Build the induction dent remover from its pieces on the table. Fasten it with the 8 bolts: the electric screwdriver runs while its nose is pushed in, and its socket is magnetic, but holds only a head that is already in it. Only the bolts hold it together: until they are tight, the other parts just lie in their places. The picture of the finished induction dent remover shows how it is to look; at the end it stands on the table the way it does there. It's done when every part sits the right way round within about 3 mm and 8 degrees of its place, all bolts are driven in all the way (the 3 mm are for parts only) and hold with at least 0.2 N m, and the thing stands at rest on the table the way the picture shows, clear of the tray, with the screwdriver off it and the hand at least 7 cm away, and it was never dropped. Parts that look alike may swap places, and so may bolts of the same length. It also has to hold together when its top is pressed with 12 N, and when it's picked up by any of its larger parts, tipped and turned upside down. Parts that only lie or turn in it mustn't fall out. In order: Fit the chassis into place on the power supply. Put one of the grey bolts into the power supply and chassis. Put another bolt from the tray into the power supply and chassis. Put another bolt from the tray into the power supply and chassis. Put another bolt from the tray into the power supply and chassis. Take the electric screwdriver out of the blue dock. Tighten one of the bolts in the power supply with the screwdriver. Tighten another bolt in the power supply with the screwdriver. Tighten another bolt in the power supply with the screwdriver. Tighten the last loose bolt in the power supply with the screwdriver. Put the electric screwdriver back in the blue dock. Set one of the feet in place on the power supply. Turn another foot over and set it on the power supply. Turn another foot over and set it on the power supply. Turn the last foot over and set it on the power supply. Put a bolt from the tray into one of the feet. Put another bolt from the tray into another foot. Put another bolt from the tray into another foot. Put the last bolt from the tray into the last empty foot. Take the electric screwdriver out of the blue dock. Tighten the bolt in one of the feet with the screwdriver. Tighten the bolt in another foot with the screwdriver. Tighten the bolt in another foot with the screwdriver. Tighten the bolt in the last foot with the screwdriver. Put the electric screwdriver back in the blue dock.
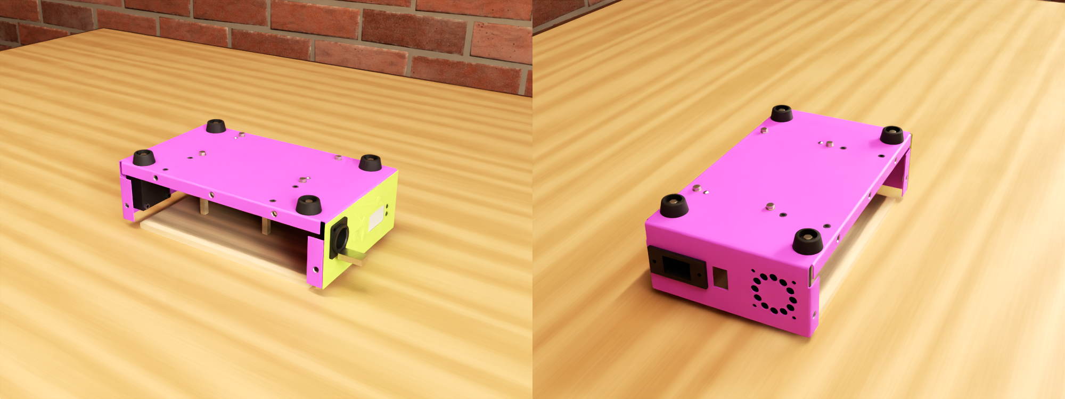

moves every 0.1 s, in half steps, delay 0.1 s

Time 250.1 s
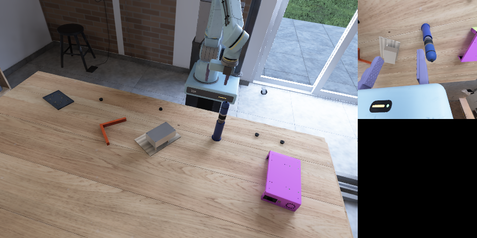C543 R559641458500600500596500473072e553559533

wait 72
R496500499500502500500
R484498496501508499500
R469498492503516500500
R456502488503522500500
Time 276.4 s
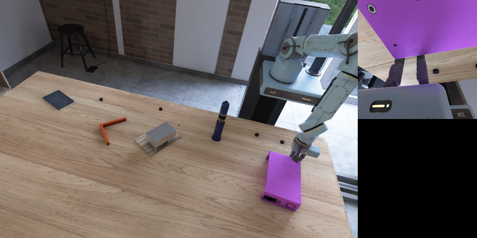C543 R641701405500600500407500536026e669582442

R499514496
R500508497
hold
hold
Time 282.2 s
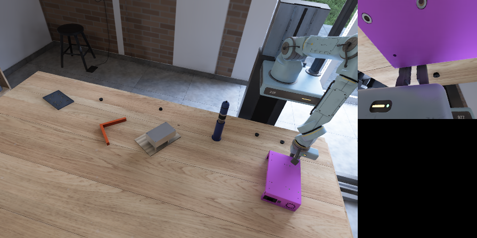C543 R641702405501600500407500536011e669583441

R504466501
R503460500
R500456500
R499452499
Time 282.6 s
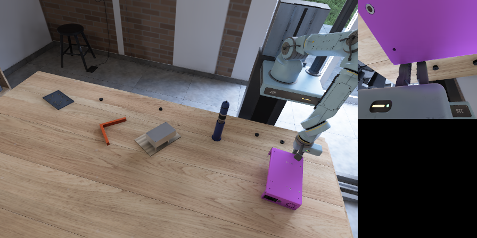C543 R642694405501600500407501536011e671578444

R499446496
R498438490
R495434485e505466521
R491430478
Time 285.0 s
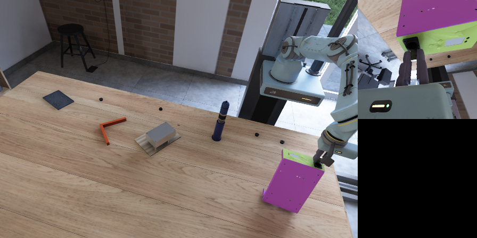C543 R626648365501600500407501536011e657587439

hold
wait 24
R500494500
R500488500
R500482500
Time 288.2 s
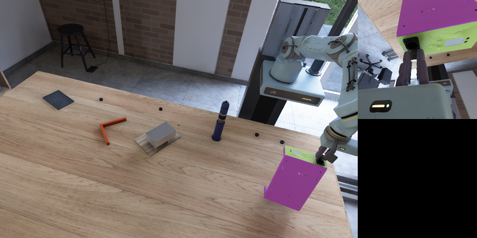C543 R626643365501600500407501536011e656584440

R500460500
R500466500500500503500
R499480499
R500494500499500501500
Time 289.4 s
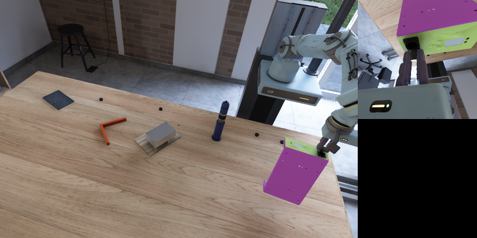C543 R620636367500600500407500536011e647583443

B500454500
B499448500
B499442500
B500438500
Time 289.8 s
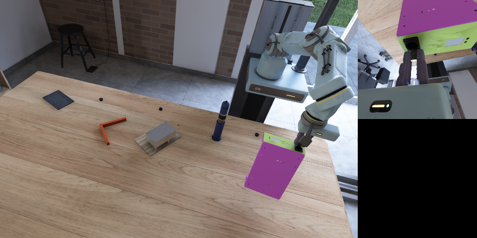C543 R603636371500600500407500536011e632583447

B500435500
B500433500
B500432500
B500433501
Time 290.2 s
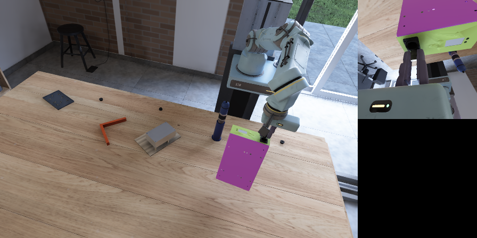C543 R576636379500600500407500536011e605583455

B500435501
B499438500
B499442500
B500446500
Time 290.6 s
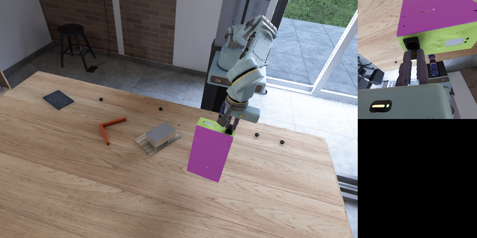C543 R548636387500600500407500536011e578583463

B500453500
B500460500
B500467500
B500475500
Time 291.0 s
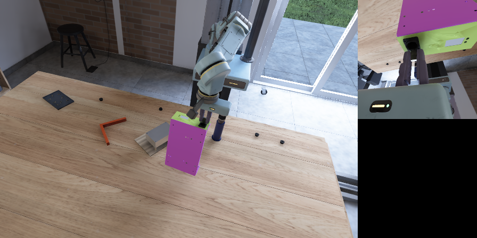C543 R528636392500600500407500536011e557583468

B500484500
hold
hold
hold
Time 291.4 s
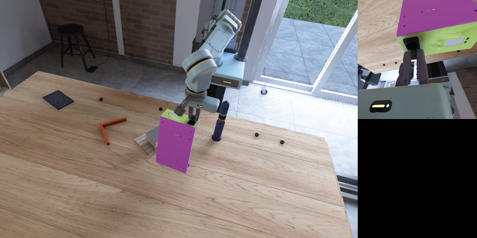C543 R520636394500600500407500536011e550583470

hold
hold
hold
hold
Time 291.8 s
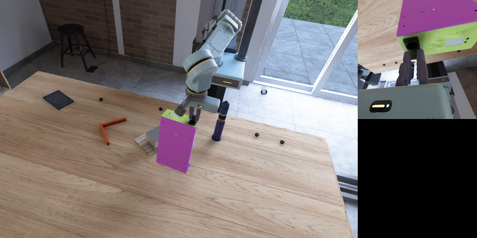C543 R521636394500600500407500536011e550583470

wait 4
R500494500
R500482503499498501500
R500468506499494501500
R499456513499486501500
R495454520499478501500
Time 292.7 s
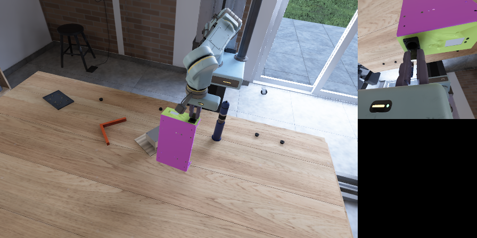C543 R521632395500600500406500534011e550582471

R493456527500472500500
R492460531501464501500
R491468536500458503500
R491472538499456501500
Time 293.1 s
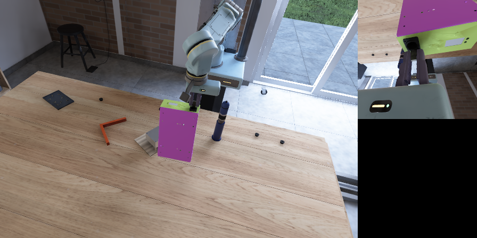C543 R519623401500600500400500509011e551571477

R494474541500456500500
R492478540500456500500
R491484538499456501500
R489486540499456501500
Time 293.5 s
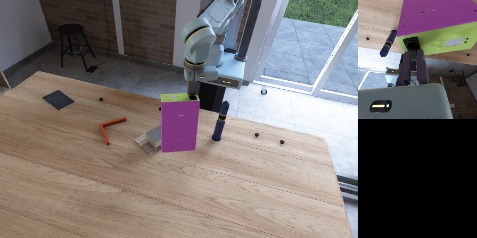C543 R518619410500600500403500475011e551561485

R492488540500456500500
R492490540499456501500
R492492540499456501500
R494492541500456500500
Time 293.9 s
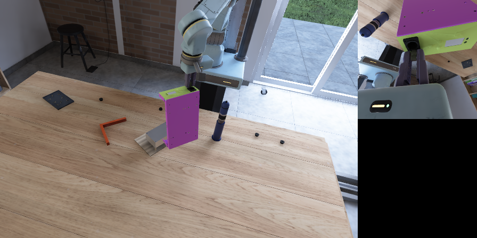C543 R515617419500600500417500444011e550553493

R492496540500456500500
R492498540499456501500
R492498540499454501500
R492498540500456500500
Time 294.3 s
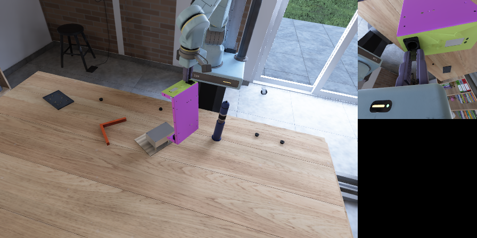C543 R514617426500600500438500422011e548549498

R491502538500458500500
R494504538500458500500
R492504540500456500500
R491506541499454499500
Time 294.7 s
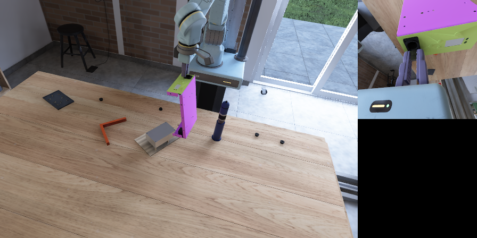C543 R512618435499600501467501406011e547544505

R491508541497454500500
R494510541500456500500
R495512540500456500500
R492516540500456500500
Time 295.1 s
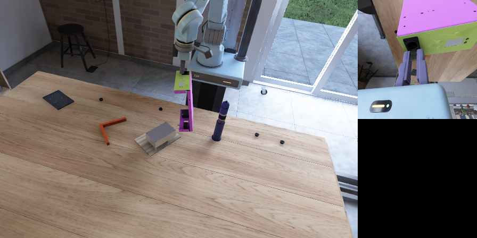C543 R511620444499600501501501400011e545540512

R491518541499456499500
R491520538499458499500
R494524535500460500500
R495528534500462500500
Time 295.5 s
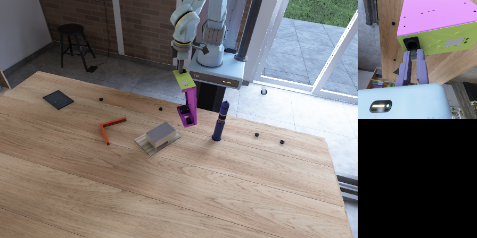C543 R508626453498600500537501407011e542537518

R495530531501466499500
R495532528501470499500
R496538524500474497500
R496540518499480499500
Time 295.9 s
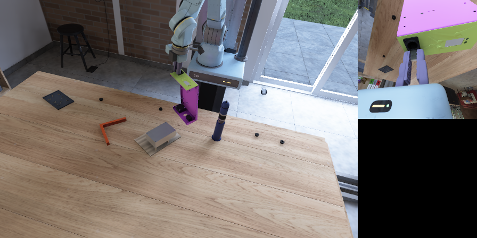C543 R507632459498600501558502418011e541537519

R496538513500486500500
R499532507501492499500
R501524504501496499500
R500514503
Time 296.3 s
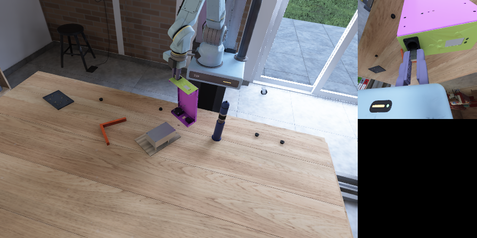C543 R507642462498600500567501426011e538538517

R501506501
R500500500500500497500
hold
hold
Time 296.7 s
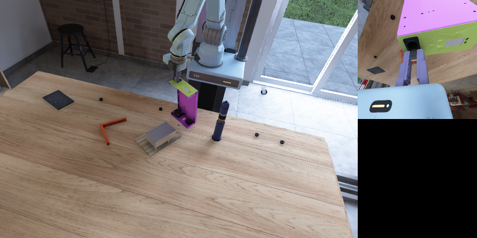C543 R507643462498600500567501426011e537539516

hold
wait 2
R501498501500500497500
hold
hold
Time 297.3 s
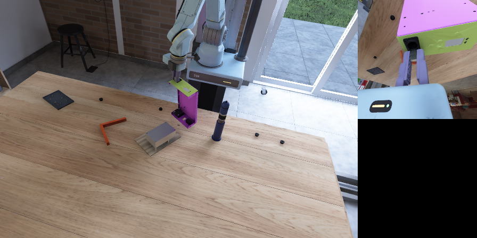C543 R507643462499600500567501426011e537539516

hold
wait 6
R497500497
R494506494
R491512492
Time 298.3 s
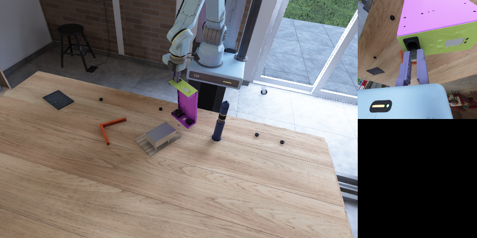C543 R506644462499600500567501426011e536539515

R491518492
R496518493
R499518496
R500514497
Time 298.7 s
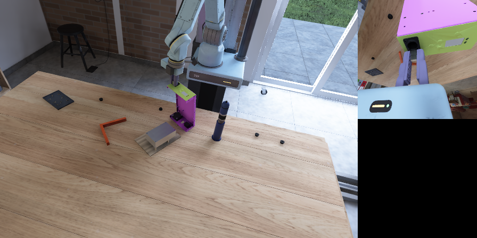C543 R505649460499600500567501426011e535542512

R499510499
R500504500
hold
hold
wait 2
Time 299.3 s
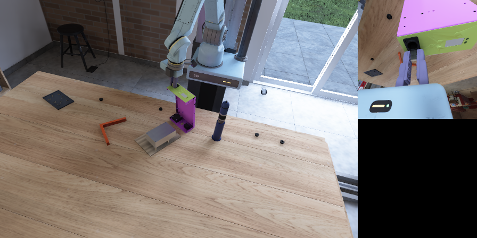C543 R504650460499600500567501426011e534542511

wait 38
R500504497
R496504496
R494504494
R494504492
R491504489
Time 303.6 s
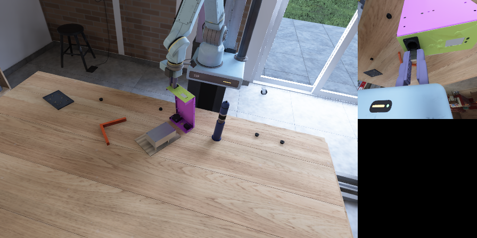C543 R504650459500600500567500426011e533543510

R487504487
R484506485
R483506483
R480506481
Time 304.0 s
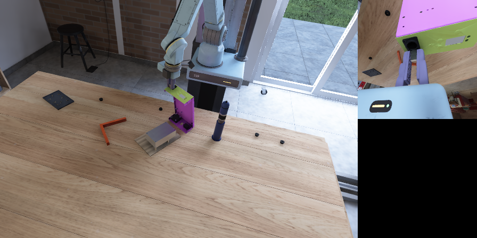C543 R501650457500600501568501426011e532544509

R478508479
R477510478
R474510478
R471512475
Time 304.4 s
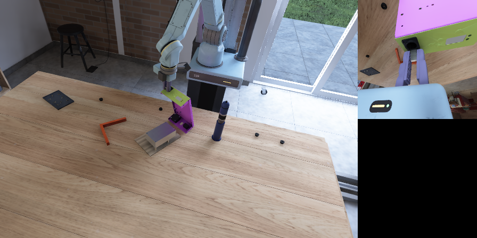C543 R496651453500600501568501426011e528548505

R470514474
R468518472
R464520471
R464522471
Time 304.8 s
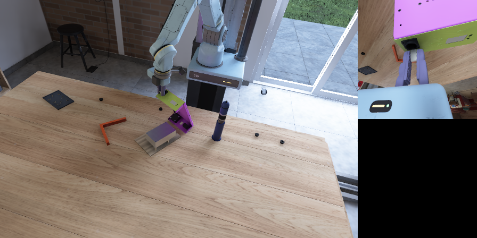C543 R491654447500600501568501426011e525552501

R464524468
R463526467
R461530465
R461532465
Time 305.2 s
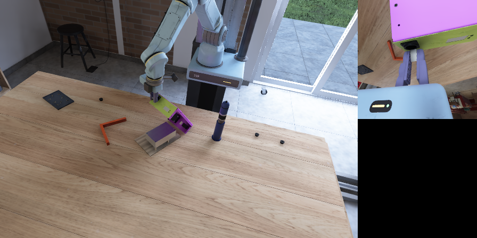C543 R482659440500600501568501426011e518563494

R460536464
R460540464
R460544464
R461548465
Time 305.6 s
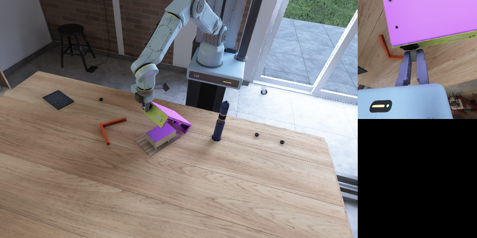C543 R474667432500600501568501426011e512575487

R461552465
R463556467
R467556471
R473554476
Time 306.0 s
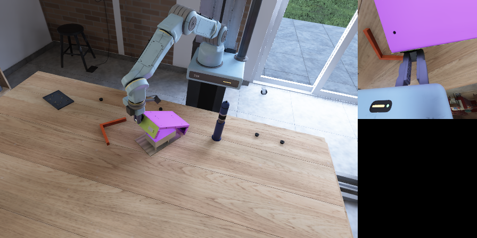C543 R466679425500600501568500426011e507590482

R477554481
R481550485
R486546486
R490540490
